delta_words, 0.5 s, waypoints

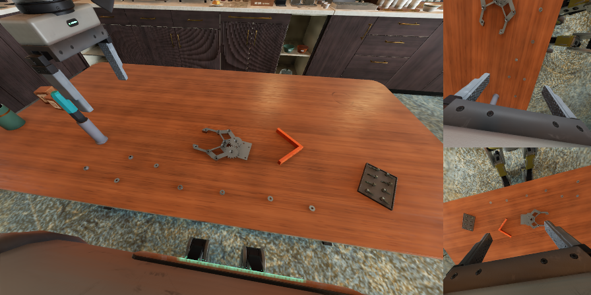R 92 11 212, -1 100 -1, -99 0 14, 110. L -245 167 287, 2 100 -1, -16 0 -99, 110. Base. Head 8 52. Camera 1249, 0 79 61, 100 0 0

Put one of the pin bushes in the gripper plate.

R right 0 tipaway 0 L left 3 up 1 away 1 ccw 1 tipleft 1 B500500500 E500499
